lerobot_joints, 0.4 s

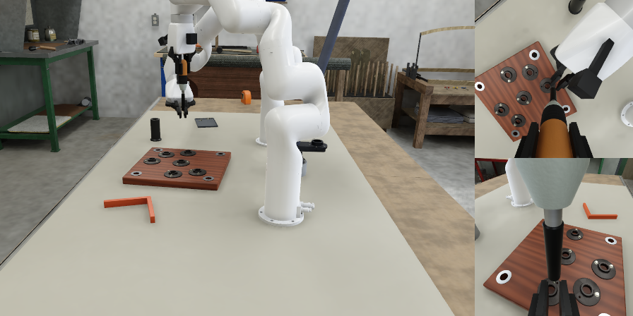R joints 69 29 -81 132 71 105 27, 406 -167 169, -26 84 -47, 96 30 0, 11. L joints 62 21 -10 72 4 87 18, 396 -139 338, 0 -1 -100, -57 -83 0, 31. Camera 164 1414 565, 2 -94 -34, -100 -3 2
{"right_j1.pos": 69.1, "right_j2.pos": 29.3, "right_j3.pos": -80.9, "right_j4.pos": 132.2, "right_j5.pos": 70.6, "right_j6.pos": 105.1, "right_j7.pos": 26.9, "right_grip.pos": 12, "left_j1.pos": 61.6, "left_j2.pos": 21.3, "left_j3.pos": -9.9, "left_j4.pos": 71.6, "left_j5.pos": 3.6, "left_j6.pos": 87.1, "left_j7.pos": 17.8, "left_grip.pos": 35}

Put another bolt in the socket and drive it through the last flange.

{"right_j1.pos": 59.2, "right_j2.pos": 31.1, "right_j3.pos": -77.9, "right_j4.pos": 127.4, "right_j5.pos": 64.0, "right_j6.pos": 107.3, "right_j7.pos": 20.1, "right_grip.pos": 20, "left_j1.pos": 60.8, "left_j2.pos": 21.1, "left_j3.pos": -10.1, "left_j4.pos": 71.5, "left_j5.pos": 3.7, "left_j6.pos": 87.4, "left_j7.pos": 16.8, "left_grip.pos": 22}
